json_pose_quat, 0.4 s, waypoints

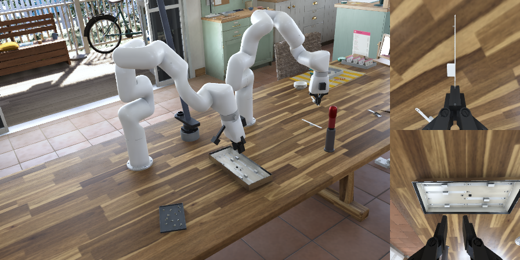R 447 -31 152, 5 21 -98, -100 9 -3, 27. L 247 718 72, 0 -4 -100, 54 84 -3, 0. Camera 1476 -857 920, -76 46 -46, 55 83 -8
{"right": {"position": [0.447, -0.031, 0.152], "rotation": [0.087, -0.670, 0.734, 0.062], "gripper": 0.027}, "left": {"position": [0.247, 0.718, 0.072], "rotation": [0.007, 0.280, 0.960, -0.018], "gripper": 0.000}}

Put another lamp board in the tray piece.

{"right": {"position": [0.415, -0.042, 0.230], "rotation": [0.217, -0.674, 0.672, 0.215]}, "left": {"position": [0.305, 0.578, 0.104], "rotation": [0.029, 0.239, 0.958, -0.153]}}
